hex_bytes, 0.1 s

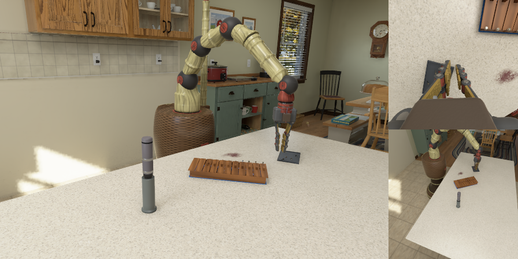R 397 397 1162, -1 100 0, -100 -1 8, 13. Base. Camera 474, 0 27 96, 100 -2 0

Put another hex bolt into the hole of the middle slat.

795739843800800800E61800800800
